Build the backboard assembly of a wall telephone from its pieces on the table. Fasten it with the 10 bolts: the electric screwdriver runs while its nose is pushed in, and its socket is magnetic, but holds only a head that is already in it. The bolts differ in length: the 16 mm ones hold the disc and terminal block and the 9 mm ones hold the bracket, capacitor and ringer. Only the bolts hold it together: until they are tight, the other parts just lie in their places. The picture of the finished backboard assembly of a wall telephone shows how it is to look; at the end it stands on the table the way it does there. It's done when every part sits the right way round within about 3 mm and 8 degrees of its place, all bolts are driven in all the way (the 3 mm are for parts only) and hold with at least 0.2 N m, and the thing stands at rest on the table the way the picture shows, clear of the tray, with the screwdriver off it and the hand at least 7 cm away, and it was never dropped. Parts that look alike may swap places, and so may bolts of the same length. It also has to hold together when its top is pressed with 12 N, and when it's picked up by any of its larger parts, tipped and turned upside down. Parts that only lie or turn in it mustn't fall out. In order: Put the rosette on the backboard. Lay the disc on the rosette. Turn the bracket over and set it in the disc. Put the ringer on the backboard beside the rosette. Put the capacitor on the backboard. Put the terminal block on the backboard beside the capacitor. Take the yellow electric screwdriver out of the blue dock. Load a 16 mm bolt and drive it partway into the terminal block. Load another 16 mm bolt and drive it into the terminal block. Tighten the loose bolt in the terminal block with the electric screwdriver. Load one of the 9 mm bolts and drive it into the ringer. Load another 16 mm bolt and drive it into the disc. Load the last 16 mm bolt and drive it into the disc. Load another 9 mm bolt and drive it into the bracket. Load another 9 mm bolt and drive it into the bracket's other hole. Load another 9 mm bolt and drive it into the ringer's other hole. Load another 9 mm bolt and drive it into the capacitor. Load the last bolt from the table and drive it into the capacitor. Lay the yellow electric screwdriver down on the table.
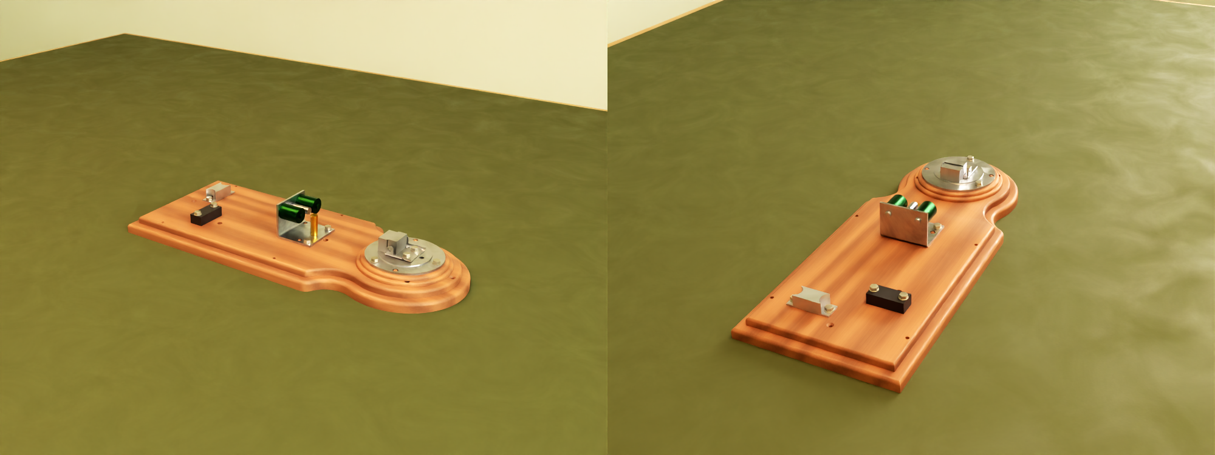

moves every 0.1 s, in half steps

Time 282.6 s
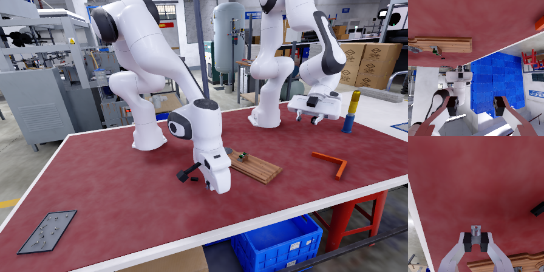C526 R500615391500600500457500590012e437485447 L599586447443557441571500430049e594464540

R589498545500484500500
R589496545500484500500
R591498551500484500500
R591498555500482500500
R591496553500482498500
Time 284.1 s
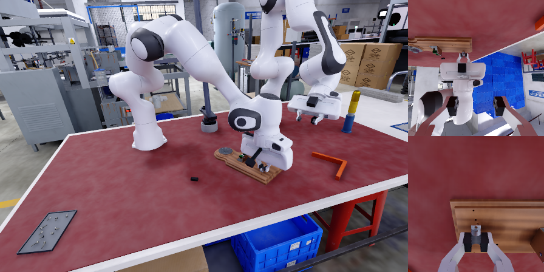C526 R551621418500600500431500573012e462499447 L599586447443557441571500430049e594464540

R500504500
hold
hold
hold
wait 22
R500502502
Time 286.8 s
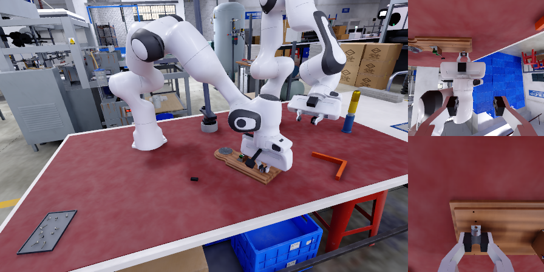C526 R551622418500600500431500573012e462500447 L599586447443557441571500430049e594464540

R500508502
R500514500
R502514500
R502512500
R502512502
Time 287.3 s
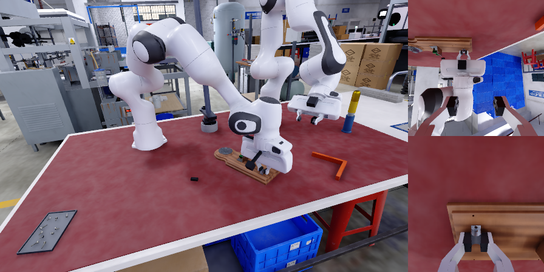C526 R551624418500600500431500573012e463501447 L599586447443557441571500430049e594464540

R502516500
R502514500500500500500
R502512500
R500508500
hold
R500510500
hold
R500512500
hold
hold
R500510500
hold
hold
hold
R500512500
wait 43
R500510500
R500508502
R500504502
R500500502
R500498500
R502496500
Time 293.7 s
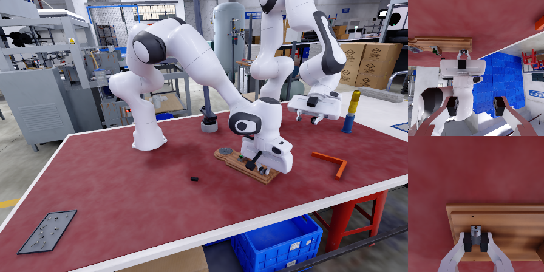C526 R551625418500600500431500573012e463501447 L599586447443557441571500430049e594464540

hold
hold
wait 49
R498498500
hold
hold
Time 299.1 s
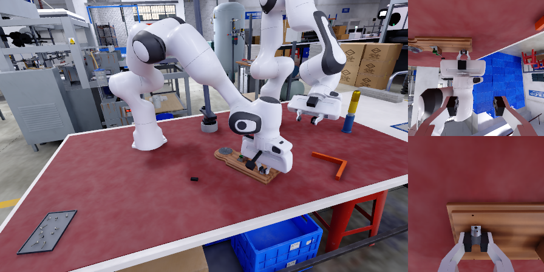C526 R551624418500600500431500573012e463501447 L599586447443557441571500430049e594464540

R500498500
R500498498500500498500
hold
R500500500
hold
hold
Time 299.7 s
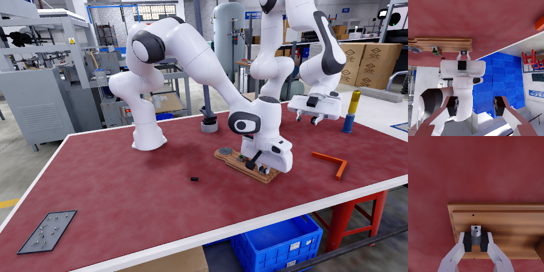C526 R551624418501600500431500573012e463501447 L599586447443557441571500430049e594464540

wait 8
R500502500
R502506500
R502512500
R502512500
R502516502
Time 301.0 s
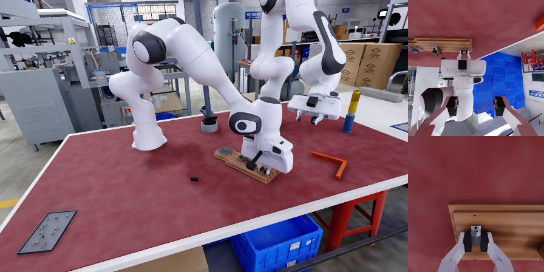C526 R551624418501600500431501573012e463501447 L599586447443557441571500430049e594464540

R500514502
hold
R498512502
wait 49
R498510502
R498506502
R498502502
R498500502
R498498500
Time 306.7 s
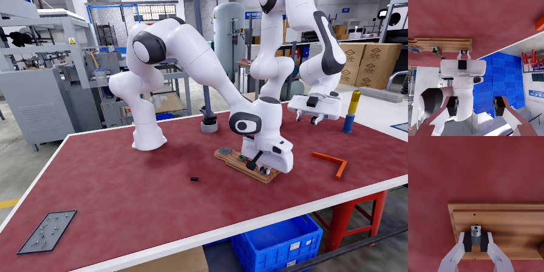C526 R551624418501600500431501573012e463501447 L599586447443557441571500430049e594464540

hold
hold
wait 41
R498498500
hold
R498498500
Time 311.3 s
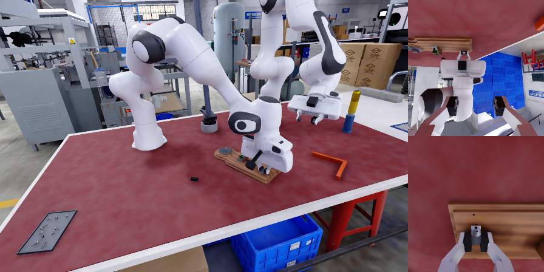C526 R551624418501600500431500573012e463501447 L599586447443557441571500430049e594464540

hold
R500498500
hold
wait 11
R500506500
R500510500
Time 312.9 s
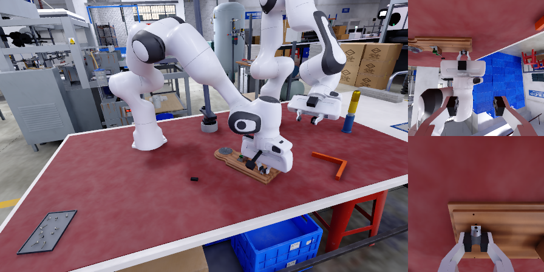C526 R551624418501600500431501573012e463501447 L599586447443557441571500430049e594464540

R500514500
R500514498
R500516498
hold
R500510498
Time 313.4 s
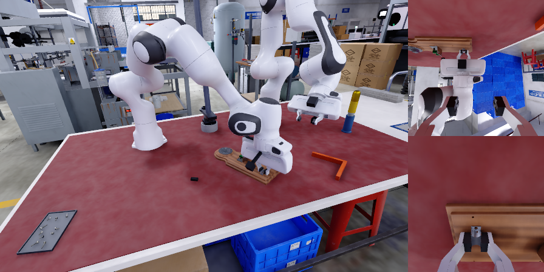C526 R551625418500600500431500573012e463502447 L599586447443557441571500430049e594464540

hold
hold
hold
hold
R500510498
hold
hold
hold
hold
Re506504502
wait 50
R500506498
R500504498
hold
R500504498500498500514
R500504498500498500510
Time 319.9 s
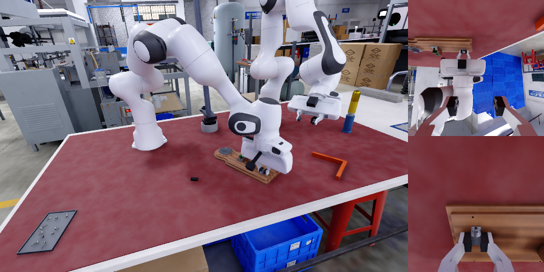C526 R551625418500600500431500573012e464501447 L599586447443557441571500430049e594464540

hold
hold
hold
R498498500
R498490498
R500478498
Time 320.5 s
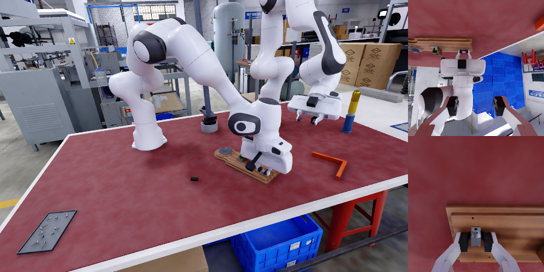C526 R551625418500600500431500572022e463501447 L599586447443557441571500430049e594464540

R502470500
R502464500
R500466500
R500470500
R500480502
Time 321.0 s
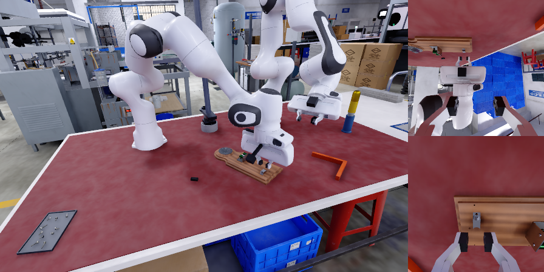C526 R551616418501600500431501572022e461496449 L599586447443557441571500430049e594464540

hold
hold
hold
R500500500
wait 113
R498500500500502500500
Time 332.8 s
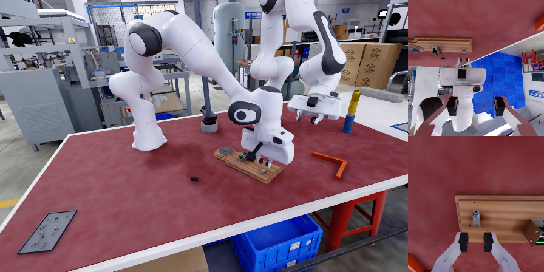C526 R551615418501600500431500572022e460496449 L599586447443557441571500430049e594464540

R488498499500504500500
R474496500500508500523
R448496499500516500500
R426494500500522500500
R406492499502526500500
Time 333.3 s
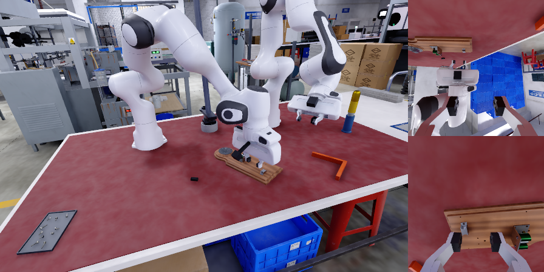C526 R541614418501600500439501579040e455490452 L599586447443557441571500430049e594464540

R398488500502528500500
R392488500500530500500
R392488500500532502500
R388490498502534502500
R384490497502534502500
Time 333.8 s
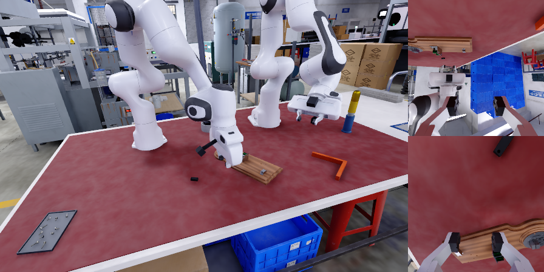C526 R512611418501600499464501593045e443478460 L599586447443557441571500430049e594464540

R384492499502532502500
R390492502502530502500
R402492502500528502500
R416492499500524502500
R438496498500518502500
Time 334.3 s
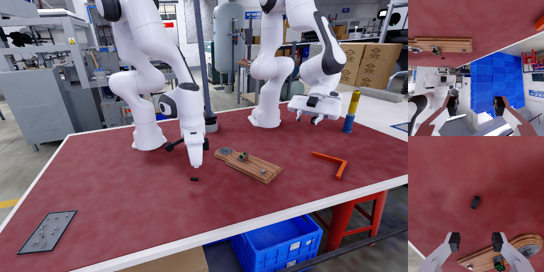C526 R483609417500600500492500600045e433471470 L599586447443557441571500430049e594464540

R460498498502512502500
R482498501
hold
hold
hold
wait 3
